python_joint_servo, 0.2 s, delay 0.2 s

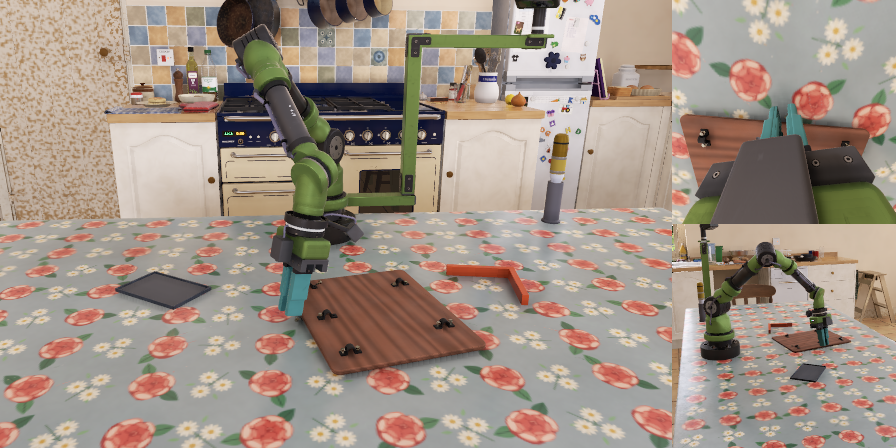R joints 39 44 45 103 141 -60 -67, 449 -78 33, 10 -19 -98, -89 -46 0, 12. Camera 1259 -83 433, -95 9 -31, 9 100 1
arm.servo_j([0.677, 0.765, 0.789, 1.792, 2.459, -1.041, -1.166])
arm.gripper.move(0.012)

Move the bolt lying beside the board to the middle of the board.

arm.servo_j([0.658, 0.775, 0.766, 1.791, 2.453, -1.031, -1.118])
